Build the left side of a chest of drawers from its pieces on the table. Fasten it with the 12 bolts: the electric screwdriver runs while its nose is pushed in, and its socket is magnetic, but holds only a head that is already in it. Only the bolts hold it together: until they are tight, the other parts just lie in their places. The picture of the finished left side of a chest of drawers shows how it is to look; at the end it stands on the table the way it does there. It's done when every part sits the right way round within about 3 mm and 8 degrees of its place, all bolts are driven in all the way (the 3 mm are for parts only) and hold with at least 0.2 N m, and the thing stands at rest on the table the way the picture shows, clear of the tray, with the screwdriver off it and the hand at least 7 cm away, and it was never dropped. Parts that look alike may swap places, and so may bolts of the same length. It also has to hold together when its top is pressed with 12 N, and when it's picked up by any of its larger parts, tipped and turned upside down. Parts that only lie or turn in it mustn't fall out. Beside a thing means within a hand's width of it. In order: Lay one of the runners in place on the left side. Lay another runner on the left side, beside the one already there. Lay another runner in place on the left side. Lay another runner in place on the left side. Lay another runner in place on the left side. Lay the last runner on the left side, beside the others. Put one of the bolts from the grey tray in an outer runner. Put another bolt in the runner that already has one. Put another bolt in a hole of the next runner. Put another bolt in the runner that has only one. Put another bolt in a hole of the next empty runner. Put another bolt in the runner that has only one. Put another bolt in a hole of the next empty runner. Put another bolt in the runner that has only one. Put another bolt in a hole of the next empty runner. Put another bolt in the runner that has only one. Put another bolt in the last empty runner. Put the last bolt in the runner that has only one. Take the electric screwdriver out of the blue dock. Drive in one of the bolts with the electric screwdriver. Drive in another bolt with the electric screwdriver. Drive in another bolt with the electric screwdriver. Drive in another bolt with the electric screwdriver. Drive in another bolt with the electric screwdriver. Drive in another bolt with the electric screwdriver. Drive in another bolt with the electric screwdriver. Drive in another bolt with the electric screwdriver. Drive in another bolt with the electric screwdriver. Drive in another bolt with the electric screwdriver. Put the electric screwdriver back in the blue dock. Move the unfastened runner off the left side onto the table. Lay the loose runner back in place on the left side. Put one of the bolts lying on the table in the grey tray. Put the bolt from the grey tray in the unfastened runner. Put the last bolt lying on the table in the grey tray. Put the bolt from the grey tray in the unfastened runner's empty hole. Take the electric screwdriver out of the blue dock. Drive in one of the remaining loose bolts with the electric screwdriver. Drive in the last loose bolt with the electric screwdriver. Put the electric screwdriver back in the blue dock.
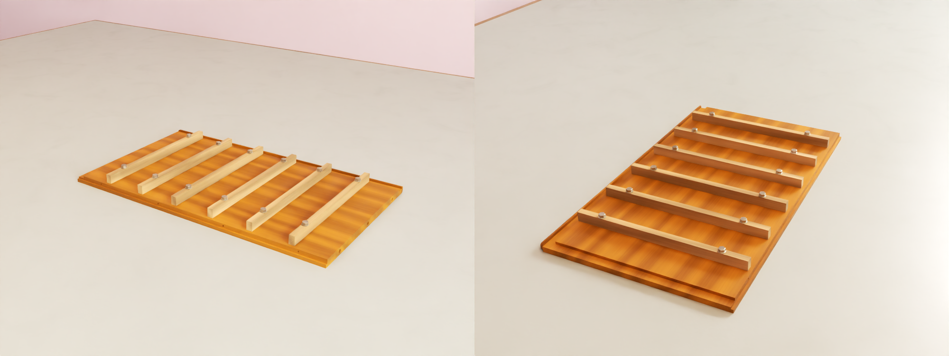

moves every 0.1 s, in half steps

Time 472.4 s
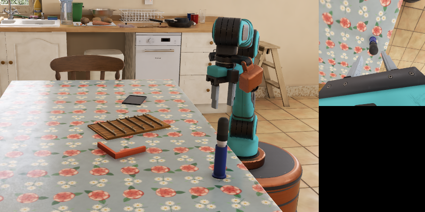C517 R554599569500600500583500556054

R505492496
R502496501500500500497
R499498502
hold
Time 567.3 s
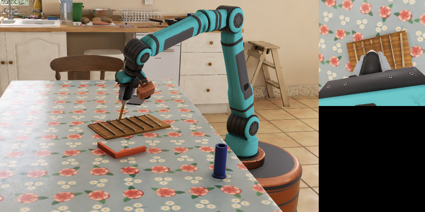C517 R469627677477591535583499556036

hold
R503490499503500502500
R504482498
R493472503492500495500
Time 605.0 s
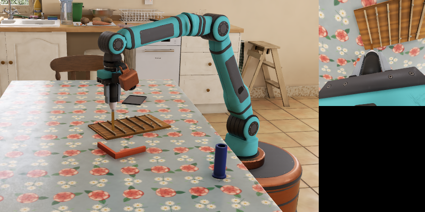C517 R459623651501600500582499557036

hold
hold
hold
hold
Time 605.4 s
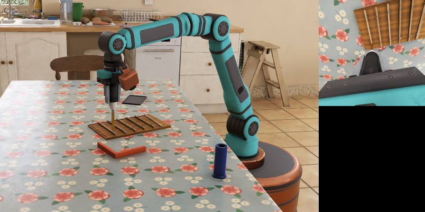C517 R459623651501600500582499557036

hold
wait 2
R502504501
hold
R501506503
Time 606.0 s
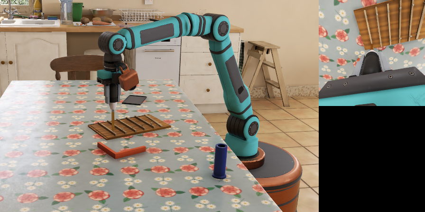C517 R459624651501600500583499557036

hold
R499506502
hold
R499506502
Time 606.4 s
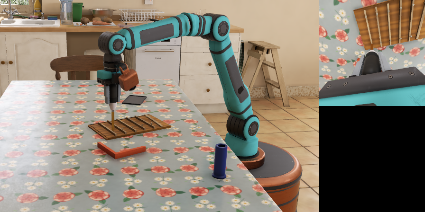C517 R459624651501600500582499557036

hold
R501506503
R502506501
hold
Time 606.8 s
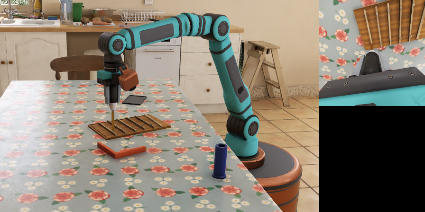C517 R459624651501600500582499557036

hold
R500506500
hold
hold
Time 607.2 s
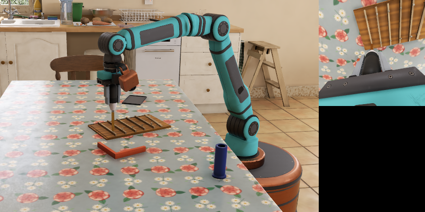C517 R459624651501600500582499557036

hold
hold
hold
hold
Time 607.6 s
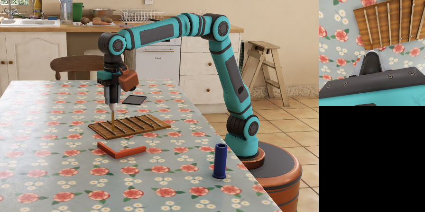C517 R459624651501600500582499557036

hold
hold
R500506500
hold
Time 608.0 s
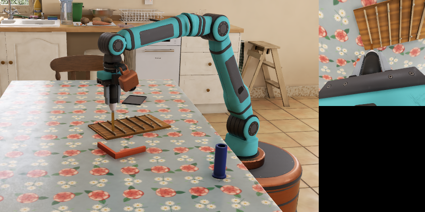C517 R459625651501600500582499557036

hold
hold
hold
hold
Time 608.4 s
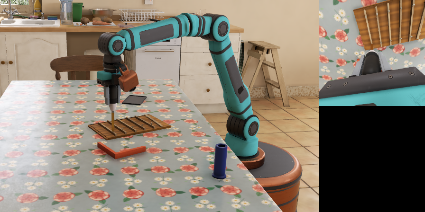C517 R459625651502600500582499557036

R501504503
hold
hold
hold
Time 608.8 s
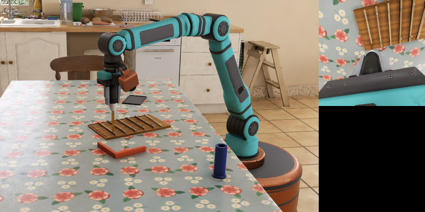C517 R459625651501600500582499557036

hold
hold
R500506500
hold
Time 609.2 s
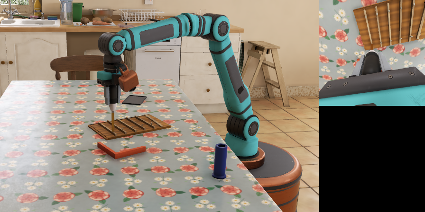C517 R459625651501600500582499557036

hold
hold
hold
R501506503
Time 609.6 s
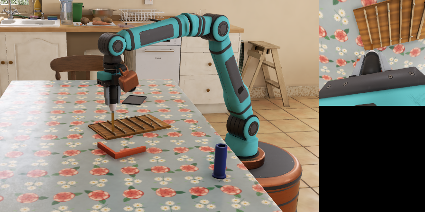C517 R459625651502600500582499557036

hold
hold
hold
hold
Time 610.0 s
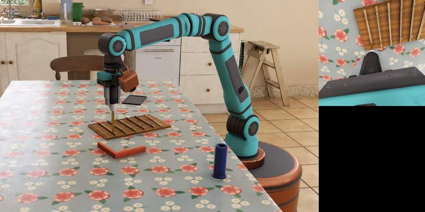C517 R459625651501600500582499557036

R499506502
hold
R502506501
R502506501
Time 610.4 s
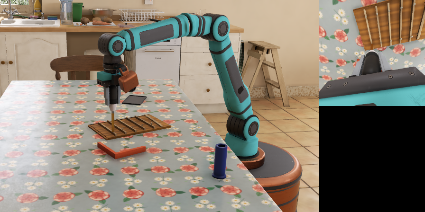C517 R459625651501600500582499557036

hold
hold
R500506500
hold
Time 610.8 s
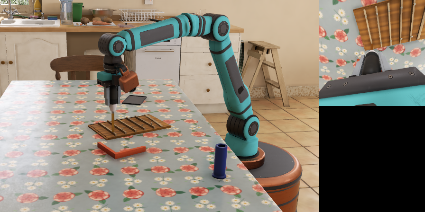C517 R459625651501600500582499557036

hold
R502506501
hold
hold
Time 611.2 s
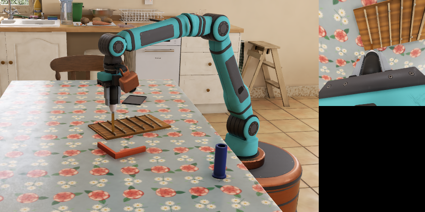C517 R459626651501600500582499557036

hold
hold
hold
hold
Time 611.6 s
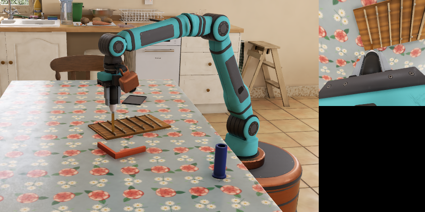C517 R459626651501600500582499557036

hold
hold
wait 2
R501502503
R500498504
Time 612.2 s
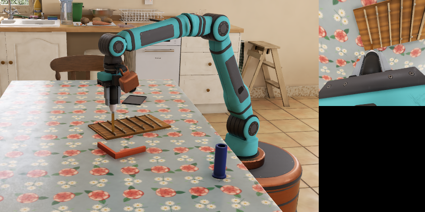C517 R459626651501600500582499557036

R496494509498500499500
R491494513495500497500
R487496520490500494500
R487500525487500491500
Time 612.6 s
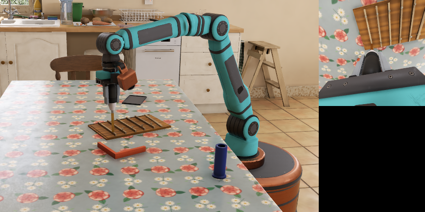C517 R458625652504600496582499557036

R484502528485500490500
R483504530483500489500
R483504530482500488500
R483506530480500487500
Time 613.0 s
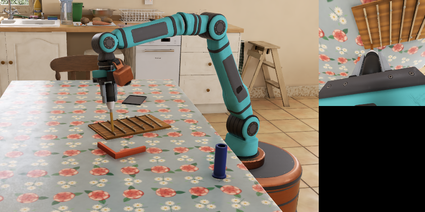C517 R456625656511598484582500557036

R484506528480500487500
R485506526483500486500
R488506523483500486500
R489504521483500486500
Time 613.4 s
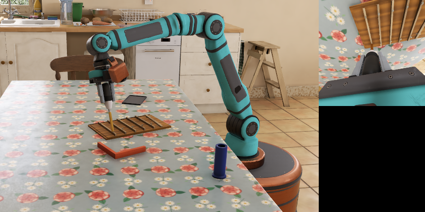C517 R453626660519594472583500556036

R492504516485500490500
R494502513487500491500
R497498508490500494500
hold
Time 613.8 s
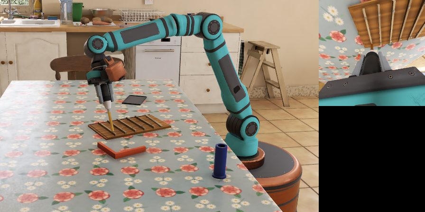C517 R452627662524590464583500556036

R501488503
R501482503
R513472494508500505500
R530464486522500514500
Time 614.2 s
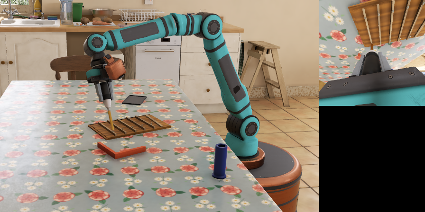C517 R452625662524590465583500556036

R550462478533500523500
R566464476538500527500
R572472477538500527500
R573478478534500524500
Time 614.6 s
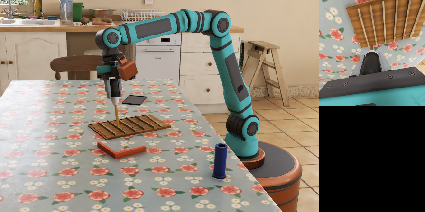C517 R461621658512598484583500556036

R566486478531500522500
R558488480527500520500
R540492486522500514500
hold
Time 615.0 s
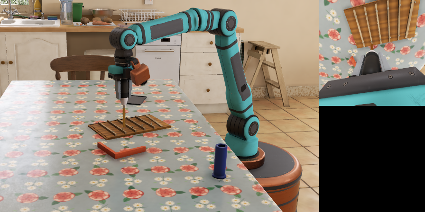C517 R470620655501600499583499556036

R509494497505500503500
hold
hold
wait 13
R501496503
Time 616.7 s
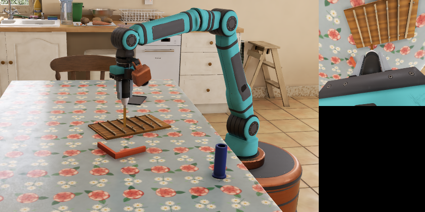C517 R470620655501600500583499556036

R496498507
R492502509
R488504511
R488506511
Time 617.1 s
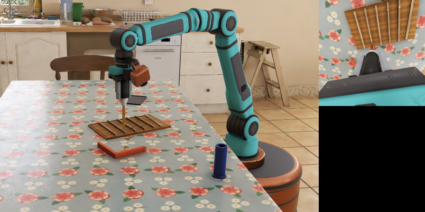C517 R469621656501600500583499556036

R492506509
R496504507
hold
hold
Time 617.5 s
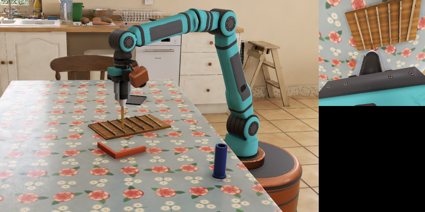C517 R468622657501600500583499556036

hold
hold
hold
hold
hold
R501496503
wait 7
R502500501
R502508504
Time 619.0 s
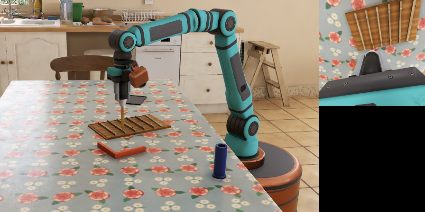C517 R468622657501600500583499556036

R502512504
hold
hold
R502506501
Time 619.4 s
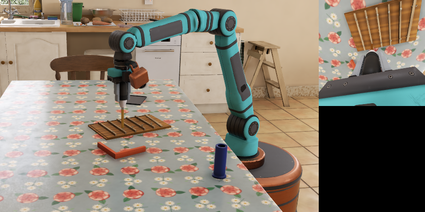C517 R468623658501600500583499556036

hold
hold
hold
hold
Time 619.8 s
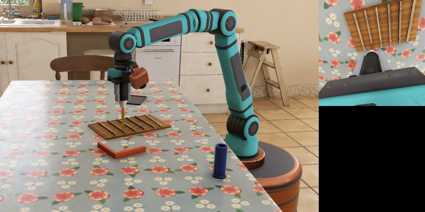C517 R468623658501600500583499556036

hold
hold
R502504501
hold
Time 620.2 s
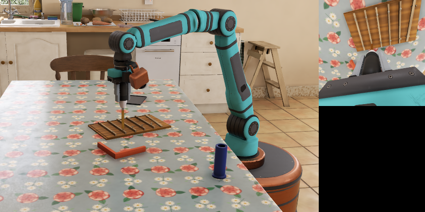C517 R468623658501600500583499556036

hold
hold
hold
hold
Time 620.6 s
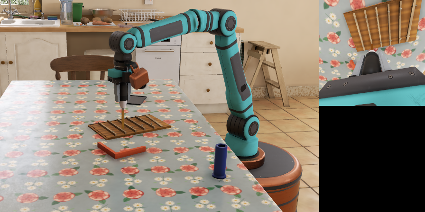C517 R468624658501600500583499556036

hold
hold
hold
hold
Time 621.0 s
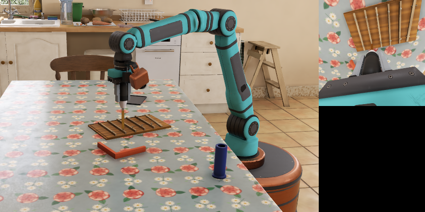C517 R468624658501600500583499556036

hold
R500504500
R500506500
hold
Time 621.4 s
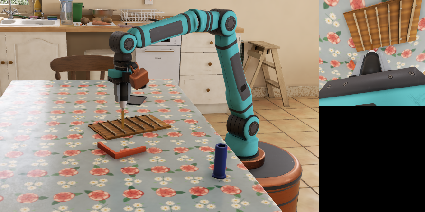C517 R468624658501600500583499556036

hold
hold
hold
R500504500
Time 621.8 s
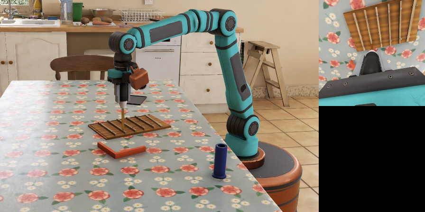C517 R468624658501600500583499556036

hold
R502506501
hold
hold
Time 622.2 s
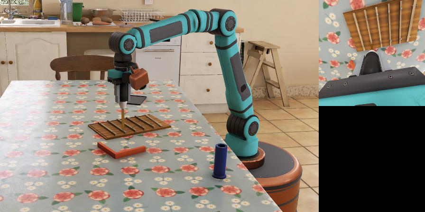C517 R468624658501600500583499556036

hold
hold
R500506500
hold
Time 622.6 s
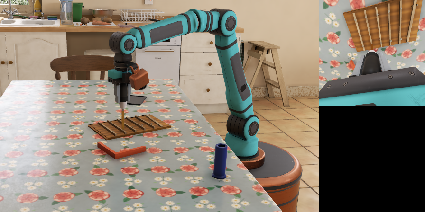C517 R468624658501600500583499556036

hold
hold
R501504503
hold
